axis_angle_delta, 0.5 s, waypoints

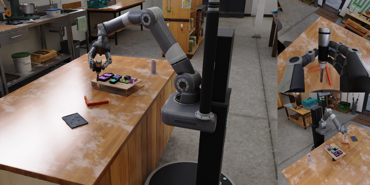R 577 34 259, -22 78 -59, 90 40 19, 28, tips 0 -28 176, 30 23 178, 0 23 178, -30 23 178. Base. Camera -206 1396 751, 34 -86 -39, -93 -36 -2

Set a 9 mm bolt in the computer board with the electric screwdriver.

position: 2.0 -13.4 1.8; rotation: 0.47 0.25 -0.84 33.3; gripper: 1.3; thumb: 0.0 2.5 -0.9; index: 0.0 -1.4 -0.4; middle: 0.0 -1.3 -0.4; ring: 0.0 -1.5 -0.6
base: 0.0 0.0 0.0
